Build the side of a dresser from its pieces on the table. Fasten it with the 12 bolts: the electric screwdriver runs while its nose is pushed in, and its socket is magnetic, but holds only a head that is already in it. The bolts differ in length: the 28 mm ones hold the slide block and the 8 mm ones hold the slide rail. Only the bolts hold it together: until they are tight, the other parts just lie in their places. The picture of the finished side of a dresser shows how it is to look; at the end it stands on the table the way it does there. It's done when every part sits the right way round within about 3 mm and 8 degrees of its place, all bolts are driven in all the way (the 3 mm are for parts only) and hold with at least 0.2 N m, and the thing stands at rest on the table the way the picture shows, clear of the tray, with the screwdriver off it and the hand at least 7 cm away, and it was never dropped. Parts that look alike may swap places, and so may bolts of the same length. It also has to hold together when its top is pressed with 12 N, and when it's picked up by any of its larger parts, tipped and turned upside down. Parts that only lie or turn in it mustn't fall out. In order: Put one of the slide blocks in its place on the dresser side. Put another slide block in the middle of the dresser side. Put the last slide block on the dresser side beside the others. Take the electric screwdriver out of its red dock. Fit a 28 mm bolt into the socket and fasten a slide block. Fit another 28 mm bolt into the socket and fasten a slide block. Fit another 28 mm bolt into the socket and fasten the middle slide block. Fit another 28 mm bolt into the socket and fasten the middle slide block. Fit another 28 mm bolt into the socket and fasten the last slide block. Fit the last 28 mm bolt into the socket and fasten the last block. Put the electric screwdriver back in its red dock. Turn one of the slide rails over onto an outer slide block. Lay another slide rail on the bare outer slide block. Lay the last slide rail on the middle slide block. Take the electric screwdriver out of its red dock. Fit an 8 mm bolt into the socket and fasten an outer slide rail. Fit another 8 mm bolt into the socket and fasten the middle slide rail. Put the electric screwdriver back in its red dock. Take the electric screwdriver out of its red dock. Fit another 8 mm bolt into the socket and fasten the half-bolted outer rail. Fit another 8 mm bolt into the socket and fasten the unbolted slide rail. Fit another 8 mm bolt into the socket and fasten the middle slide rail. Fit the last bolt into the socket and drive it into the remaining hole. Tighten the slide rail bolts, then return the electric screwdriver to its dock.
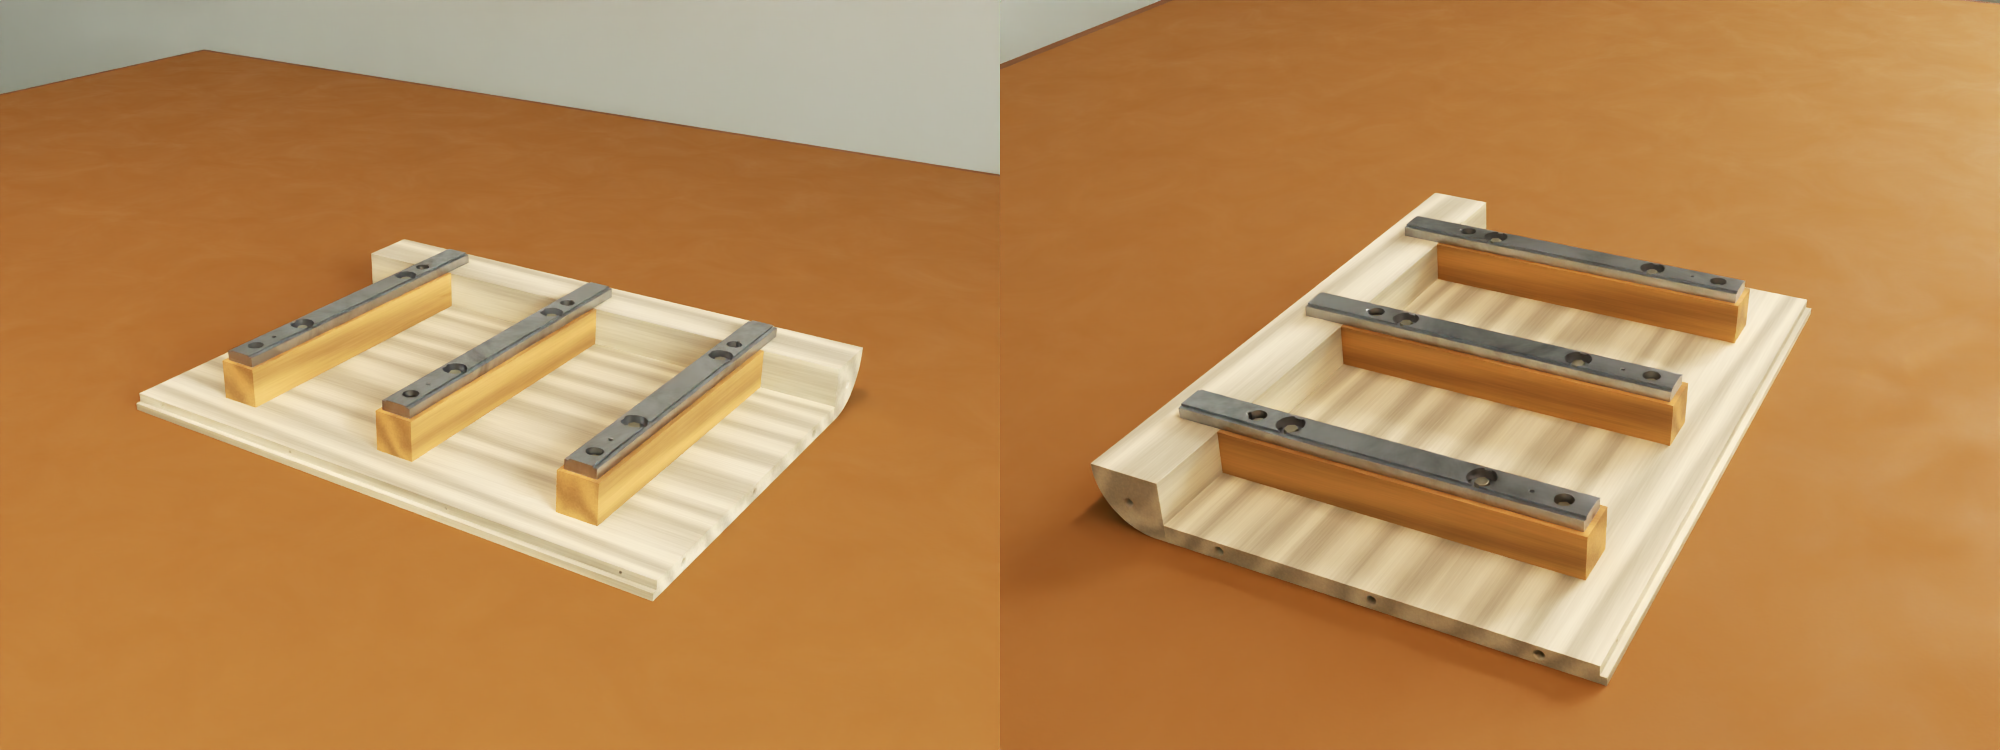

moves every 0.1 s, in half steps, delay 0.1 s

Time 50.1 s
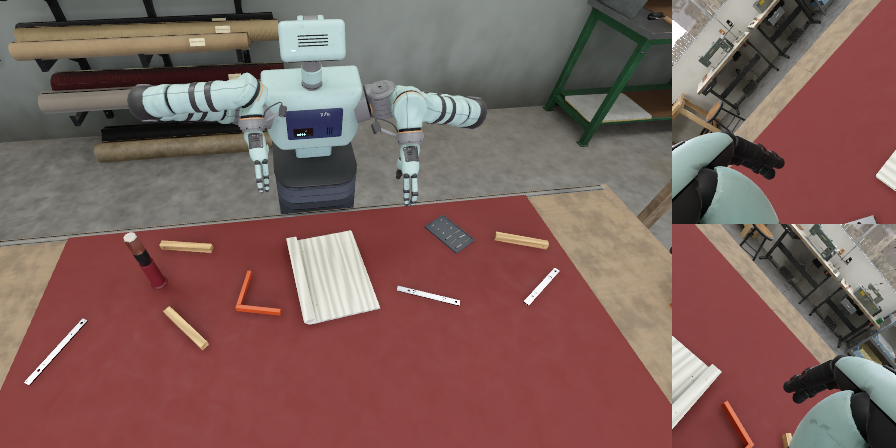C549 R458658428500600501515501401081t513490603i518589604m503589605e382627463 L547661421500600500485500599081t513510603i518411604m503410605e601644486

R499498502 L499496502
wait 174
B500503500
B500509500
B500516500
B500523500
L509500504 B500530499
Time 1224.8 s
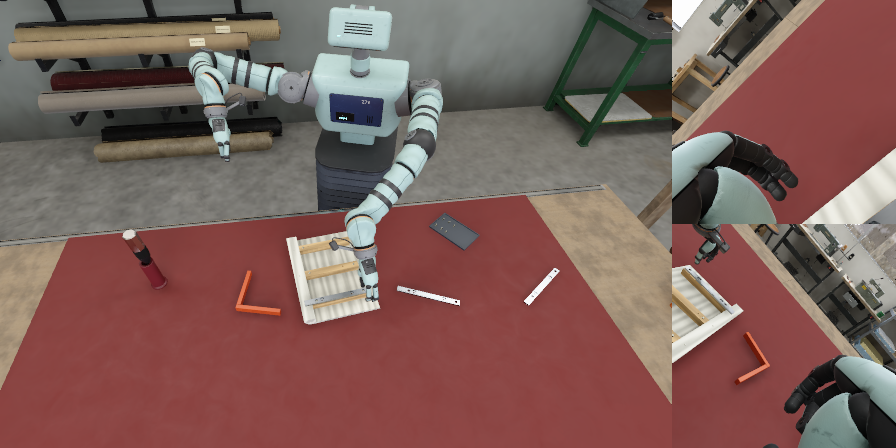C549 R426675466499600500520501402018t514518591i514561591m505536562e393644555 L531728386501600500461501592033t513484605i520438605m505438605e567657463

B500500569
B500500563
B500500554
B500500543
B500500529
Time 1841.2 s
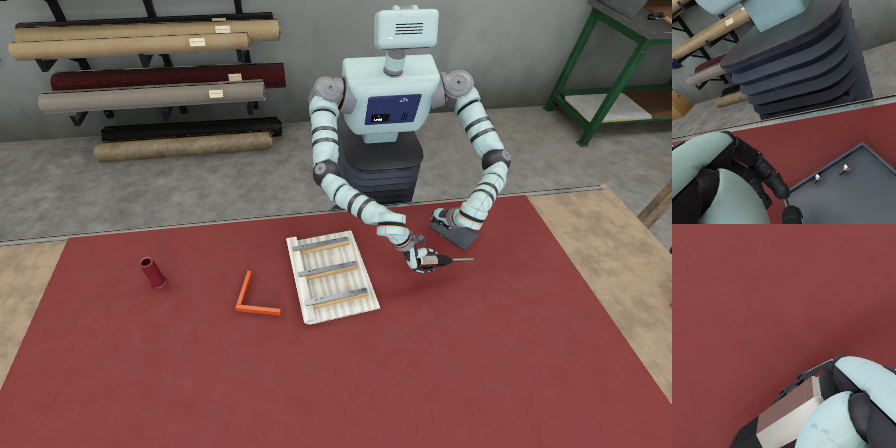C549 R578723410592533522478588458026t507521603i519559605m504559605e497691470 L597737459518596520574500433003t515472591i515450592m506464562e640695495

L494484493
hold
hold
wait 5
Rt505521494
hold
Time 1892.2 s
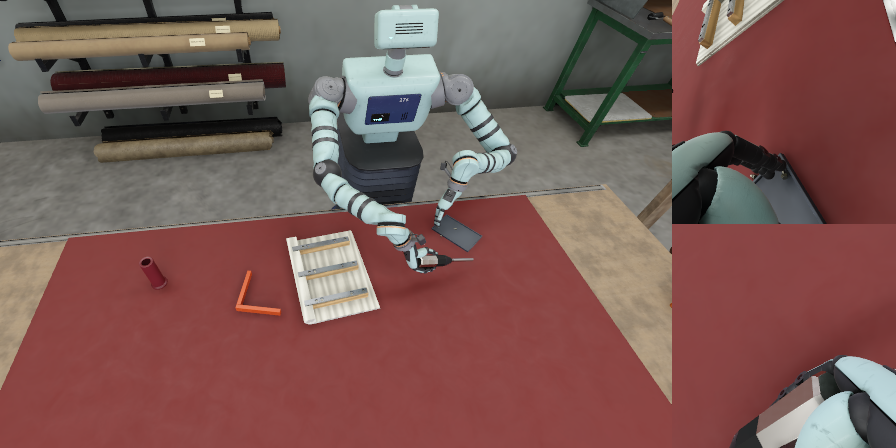C549 R579723410592533522478588458026t507521603i518559605m503559604e497691470 L601738473521597515561475575081t513510603i518414605m503410605e661713527

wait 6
L499498502
L501500503
L500502504
hold
L499500502
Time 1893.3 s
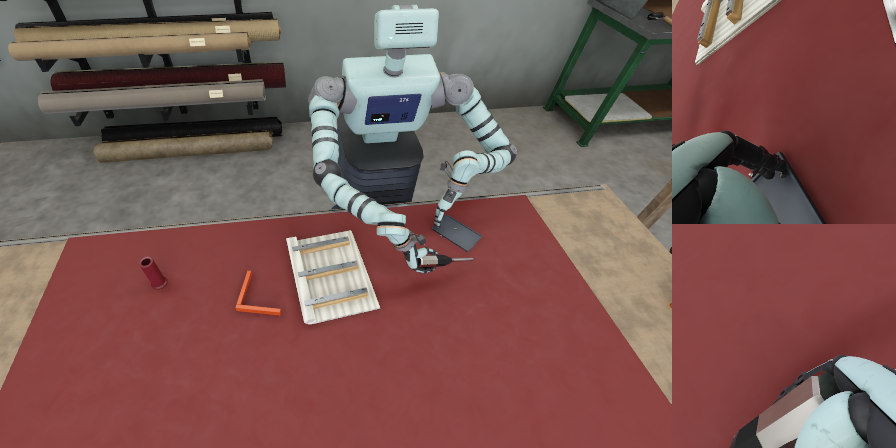C549 R579723410592533522478588458026t507521603i518559605m503559604e497691470 L601739473521597515561475575081t513510603i518414605m503410605e661713528

L499502502
hold
Rt505520494 L497498503
hold
Li500496498
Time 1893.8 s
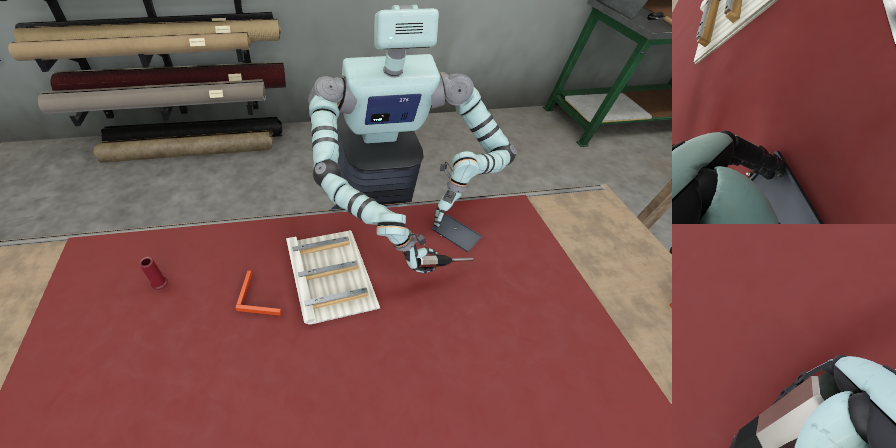C549 R579723410592533522478588458026t507521603i518559605m503559604e497691470 L601740473521597515561475575081t513510603i518414605m503410605e661713528

Li500495498
hold
Li501494498
hold
L500498500i501495498
hold
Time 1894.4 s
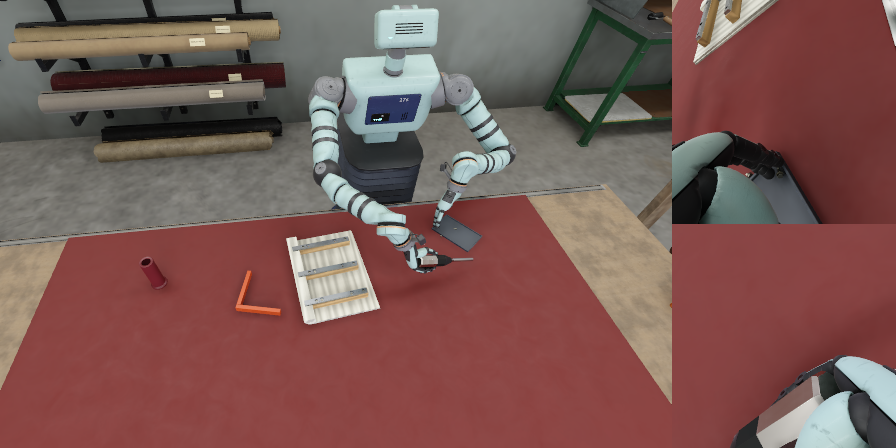C549 R579723410592533522478588458026t506521603i518559605m503559604e497691470 L601740473521597515561475575081t513510603i518409603m503410605e661713528

L502496501
L504498502i500499499
L504498500i499499500
L503498499i499500500
L503498499
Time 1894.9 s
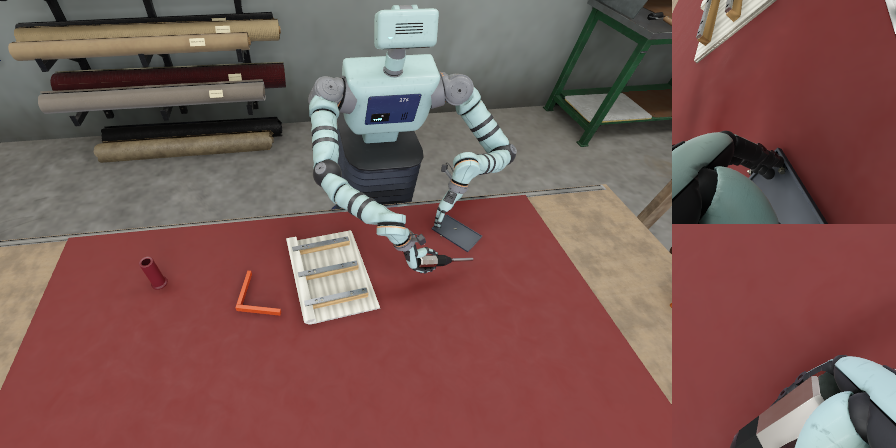C549 R579723410592533522478588458026t506521603i518559605m503559604e497691470 L602740472521597515561475575081t513510603i518409604m503410605e662713528

L503498499i500501500
L504498502i500502501
L506498501
L506498501
L507500499i500502501
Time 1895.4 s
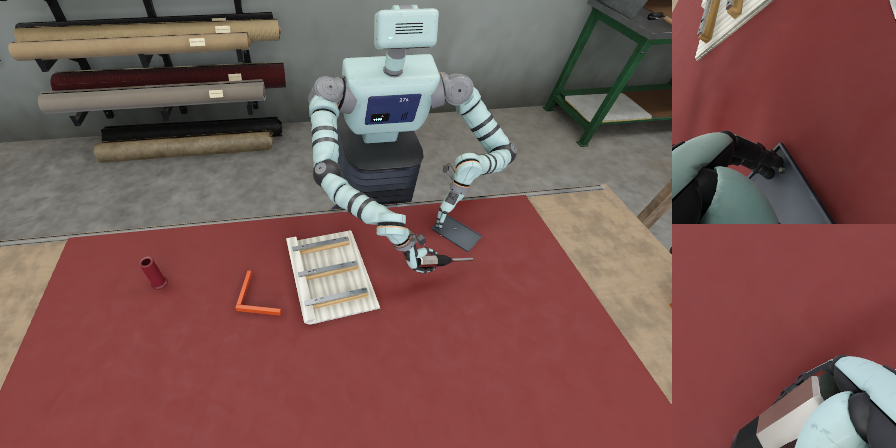C549 R578723410592533522478588458026t506521603i518559605m503559604e497691470 L604741472521597515561475575081t513510603i518410604m503410605e662713529

L509500500
L511500500
L512500503i500502501
L512498503m501501501
L511498505
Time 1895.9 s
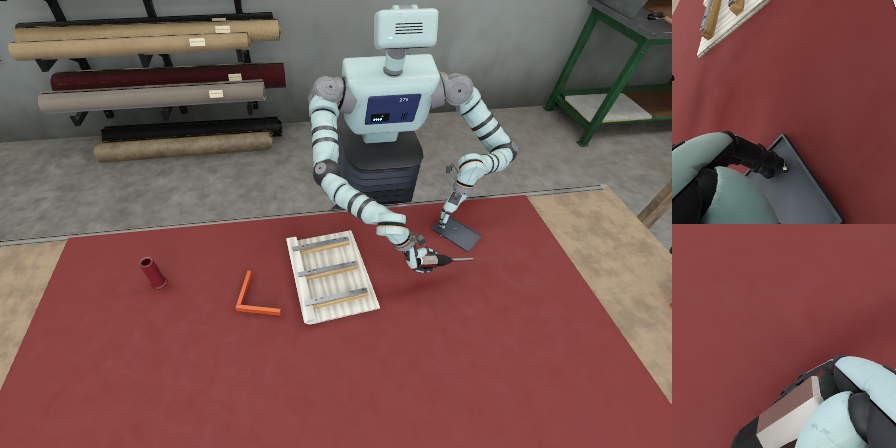C549 R578723410592533522478588458026t506521603i518559605m503559604e497691471 L606741472521597514561476575081t513510603i518411604m503409605e663713530

L510496507i500499500
L511498509
L509498509m499502500
L506498507
hold
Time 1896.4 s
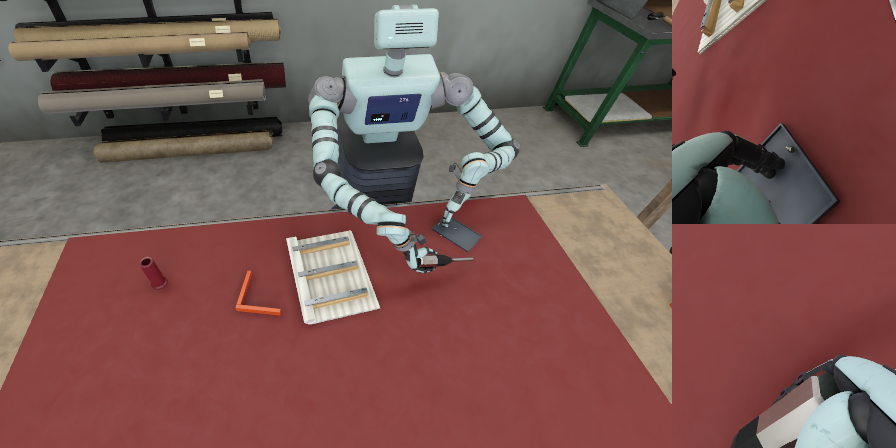C549 R579723410592533522478588458026t506521603i518559605m503559604e497691470 L609741473521597514561476575081t513510603i518412605m504410605e665712533

hold
Ri499482494
hold
Rt505520494
hold
hold
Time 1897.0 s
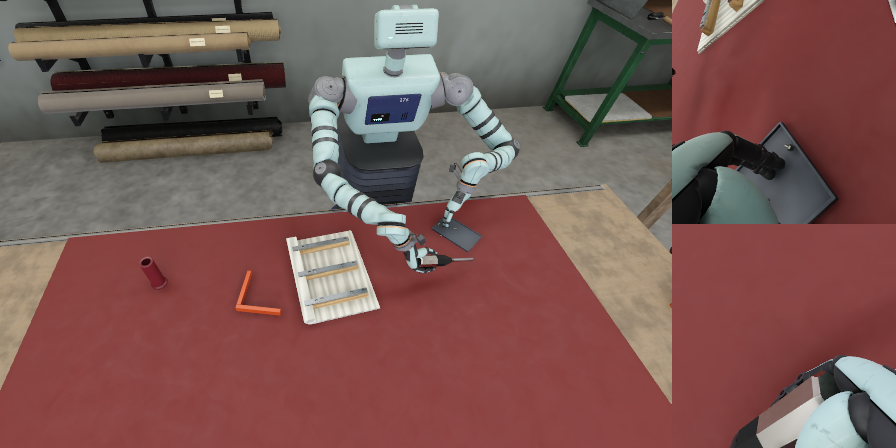C549 R579723410592533522478588458026t506521603i519559605m503559604e497691470 L609741473521597515561475575081t513510603i518412605m503411605e666712533

L499496502
L498490499m500500501
L495480491m500499500
L494472484
L492468479e490490469
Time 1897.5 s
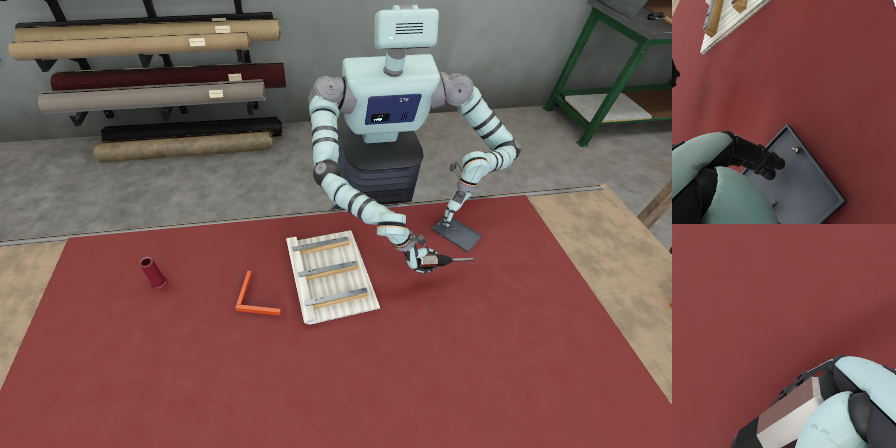C549 R579723410592533522478588458026t506521603i519559605m503559604e497691470 L609738471521597515561475575081t513511603i518412605m503411606e666711531

L492468479
L494474484
L495482491
hold
hold
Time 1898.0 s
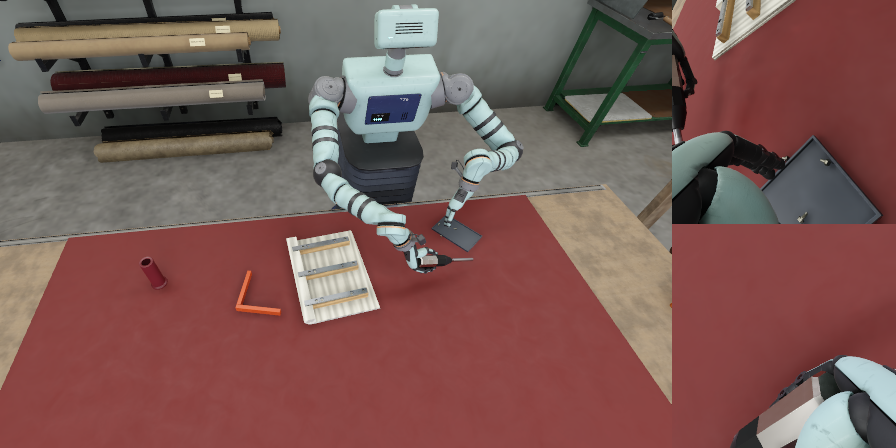C549 R579723410592533522478588458026t506521603i519559605m503559604e497690471 L608732467521597515561475575081t513511603i518412605m503410605e664707525

hold
L499496502
hold
hold
hold
hold
hold
hold
hold
hold
hold
hold
hold
hold
hold
hold
hold
hold
hold
hold
hold
Rt506519495
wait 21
L495498506498500499500
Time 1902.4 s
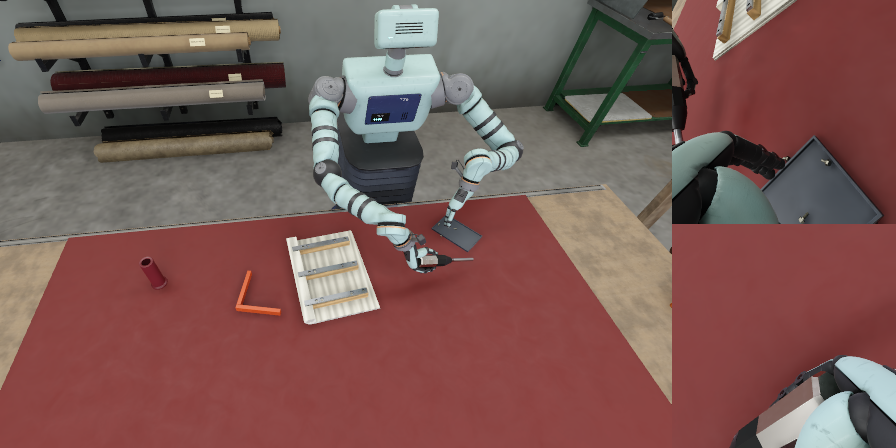C549 R579723410592533522478588458026t506521603i519559605m503559604e497690471 L608732467521597515561475575081t513511603i518412605m503410605e664707525

L489502510495500496500
L482508516494502493500
L476516524492504490500
L477520522491502491500
L482518516494502495500
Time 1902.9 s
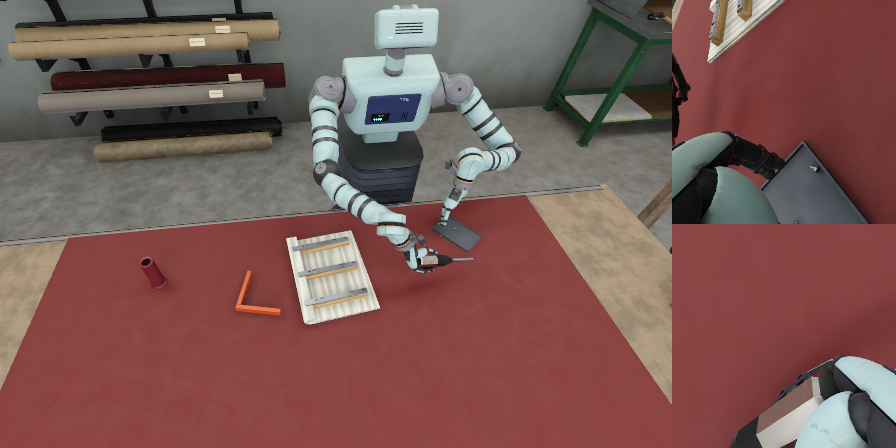C549 R579723410592533522478588458026t506521603i519559605m503559604e497690471 L604736470527596509561476576081t513511603i518412605m503410605e662711526

L489514510497502497500
L495510506
hold
L498500504
hold
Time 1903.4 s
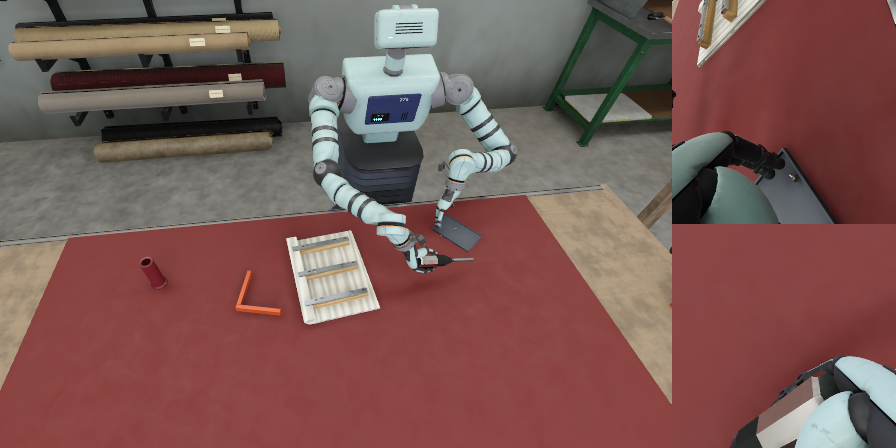C549 R579723410592533522478588458026t506521603i519559605m503559604e498690471 L602739472529596507561476576081t513511603i518412605m503410605e661712527

hold
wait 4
L500498500
L500500500
L499500502
L501502503
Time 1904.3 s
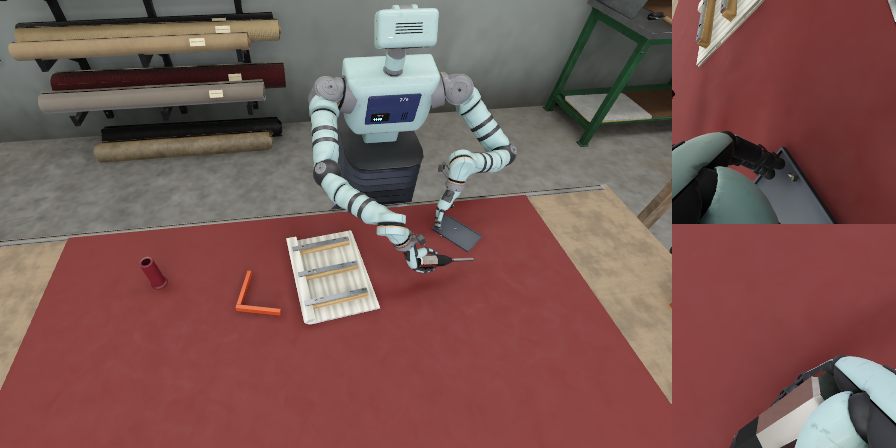C549 R579723410592533522478588458026t506521603i519559605m503559604e497690471 L602740472529596507561476576081t513511603i518412605m503410605e661713527

hold
L501498503
L499498502
L499498502
hold
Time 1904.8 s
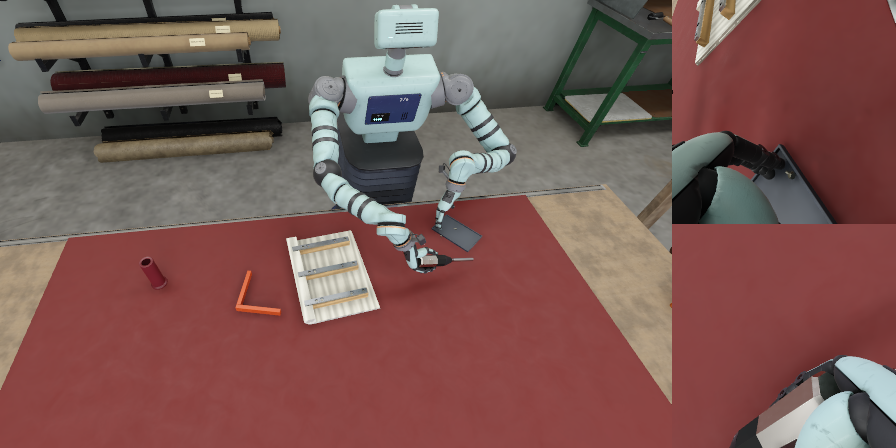C549 R579723410592533522478588458026t506521603i519559605m503559604e497690471 L603741472529596507561476576081t513511603i518412605m503410605e661713528

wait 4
L498496504
hold
L499496506
L501496507
L502498505
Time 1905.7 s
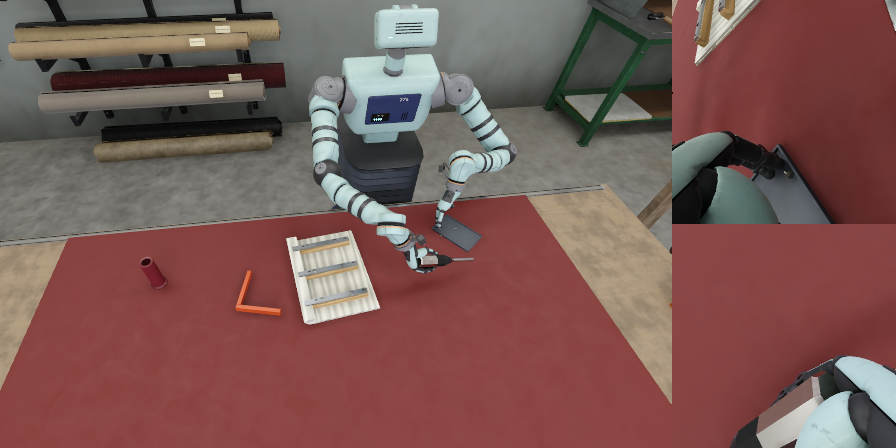C549 R579723410592533522478588458026t506521603i519559605m503559604e497690471 L603741472529596507561476576081t513511603i518412605m503410605e662713528

L502498505
L502498505
L503496503
L505496504
L505496504
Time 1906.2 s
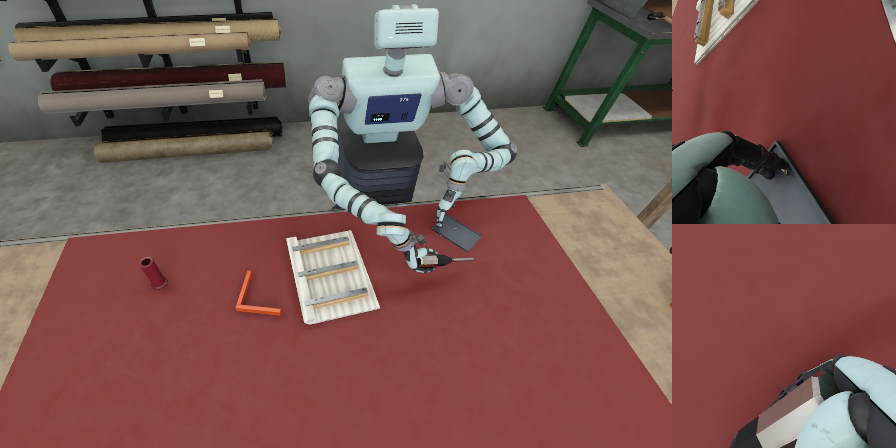C549 R579723410592533522478588458026t506521603i519559605m503559604e497690471 L604741473529596507561476576081t513511603i518412605m503410605e662713530

Rm501494499 L504496502
L504496502
Rt505520494 L505496502
hold
L501496503e496508500
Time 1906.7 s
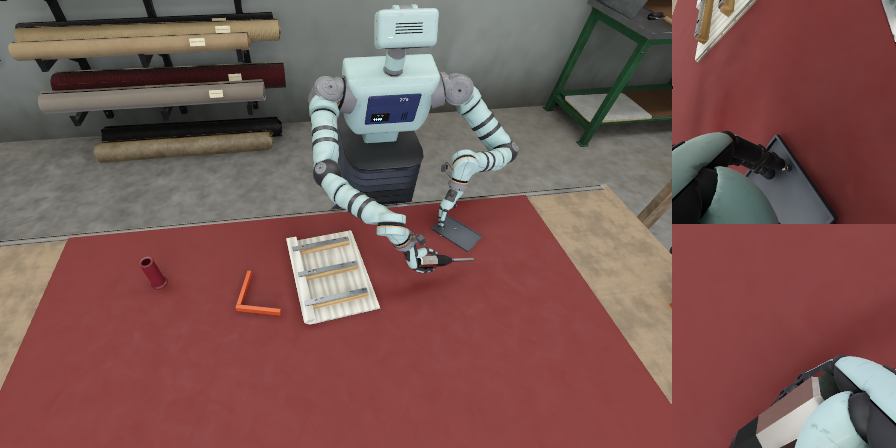C549 R579723410592533522478588458026t506521603i519559605m504559605e498690471 L605741473529596507561476576081t513511603i518412605m503410605e664712531

L501498503
hold
L499496502
hold
hold
hold
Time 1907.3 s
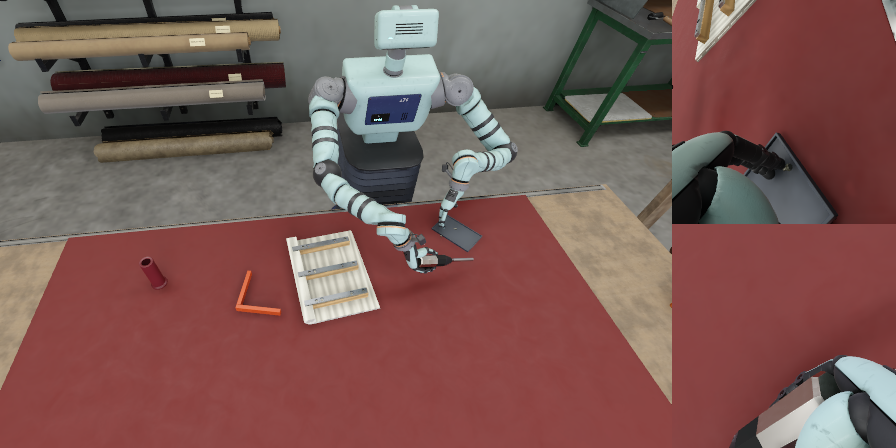C549 R579723410592533522478588458026t506521603i519559605m504559605e497691470 L606741473529596507561476576081t513511603i518412605m503410605e663713531

hold
Rm500494498 L497494501
L496490498
L495488496
L497482492501498503500
L502476486505498504500
L507474484506498507500
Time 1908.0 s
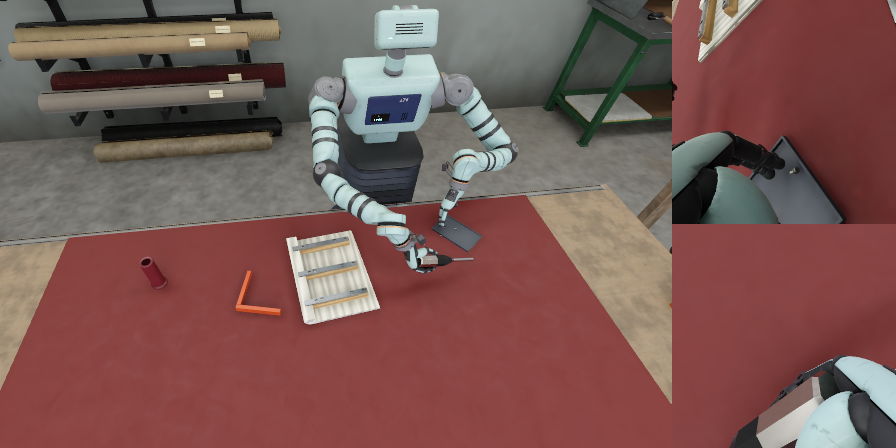C549 R579723410592533522478588458026t506521603i519559605m503559605e497691470 L605739472528596508561476576081t513511603i518412605m503410605e663712529

L508472482506498507500
L507474484506498507500
Rt506520495 L505480489504498506500
L504486495503498503500
hold
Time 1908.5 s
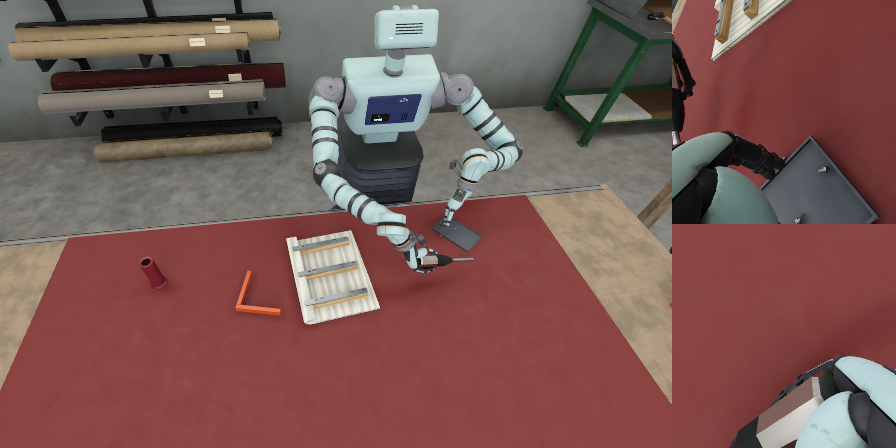C549 R579723410592533522478588458026t506521603i519559605m503559605e497691470 L607733467522597513561476576081t513511603i518412605m503410605e665707525

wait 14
Rt505520494
hold
hold
hold
hold
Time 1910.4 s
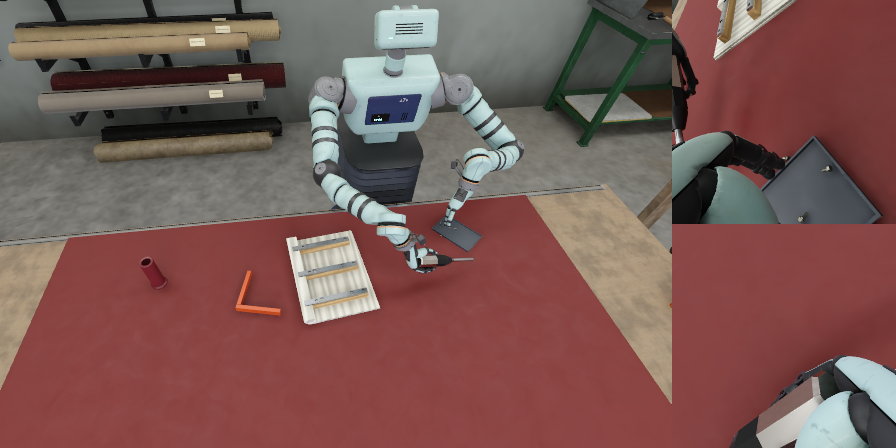C549 R579723410592533522478588458026t506521604i519559605m503559605e497691470 L608732467521597514560476576081t513511603i518412605m503410605e665707525

hold
hold
hold
hold
hold
hold
hold
hold
hold
hold
hold
Rt506520494
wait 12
L504500502498500499500
L510504502497502497500
L520510505496502494500
L531516505493502492500
L533520504493504492500
